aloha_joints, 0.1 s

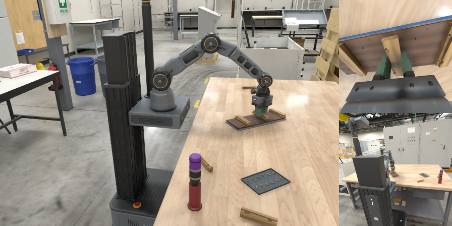R joints -8 47 83 0 50 61, 591 70 43, 0 0 -100, 80 60 0, 27. Torso joints 432. Base. Camera 449 -1355 616, -23 89 -38, 97 24 -3
[-0.132, 0.829, 1.446, 0.001, 0.865, 1.061, 0.29, 0.432, 0.000, 0.000, 0.000]

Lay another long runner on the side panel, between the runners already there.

[-0.134, 0.841, 1.443, 0.001, 0.855, 1.064, 0.00, 0.432, 0.000, 0.000, 0.000]
